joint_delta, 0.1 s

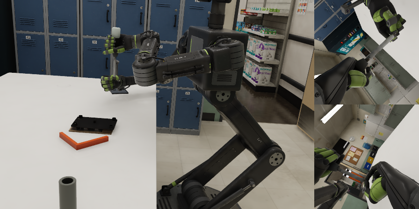R joints 15 42 -28 95 153 -47 -3, 437 -114 162, -29 91 29, 95 31 -1, 0, tips 17 40 106, 19 53 108, 7 45 64, -10 42 58, -22 41 52. L joints 76 -1 -77 111 -2 -98 -23, 496 -94 303, 91 40 -5, -38 90 19, 0, tips 35 -63 103, 20 -36 69, 6 -36 70, -9 -30 67, -21 -29 65. Torso joints 344. Base. Camera 553 1269 507, -22 -92 -31, -98 21 7

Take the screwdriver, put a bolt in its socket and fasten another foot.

R501501500502500502501500t500504498i500496497m500500500r500500501l500500500 L501501500498500503499500t499498499i501492489m500492482r498488483l498489480 B500500500
